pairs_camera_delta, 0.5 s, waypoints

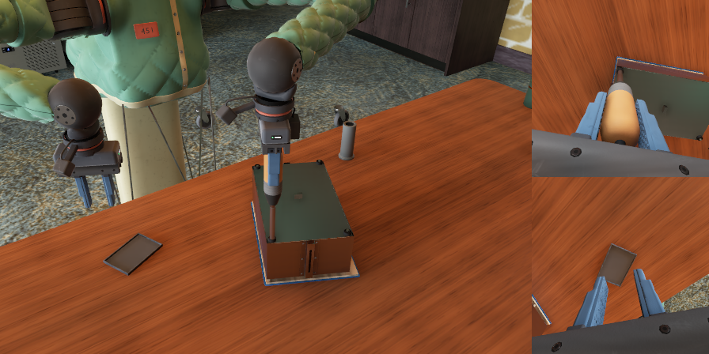R -328 44 961, 0 82 58, -99 6 -8, 34. L 12 -9 905, -1 82 57, -8 -57 82, 35. Camera 791, 0 -82 -57

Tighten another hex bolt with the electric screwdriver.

R: position x=+0 y=+0 z=+0 | L: position x=+1 y=+4 z=+2 rotation rx=-0.2 ry=-0.1 rz=+0.2 grip=-10
